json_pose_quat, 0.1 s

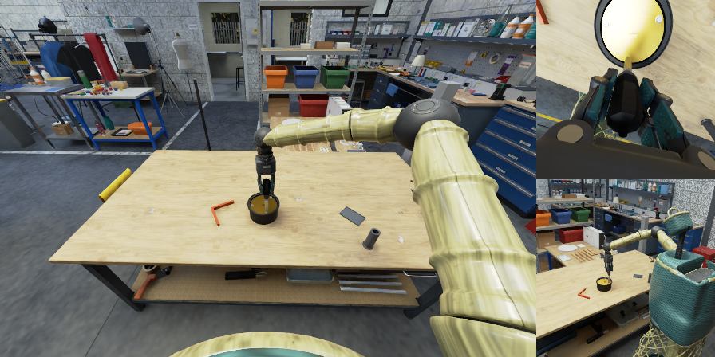R 785 28 235, -14 -2 -99, 16 -99 0, 34. Base. Camera 136 2 796, 79 2 -61, 3 -100 0
{"arm": {"position": [0.785, 0.028, 0.235], "rotation": [0.006, 0.994, 0.079, -0.070], "gripper": 0.034}, "base": [0.000, 0.000, 0.000]}

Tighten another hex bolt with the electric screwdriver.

{"arm": {"position": [0.784, 0.027, 0.229], "rotation": [0.006, 0.994, 0.079, -0.069], "gripper": 0.015}}
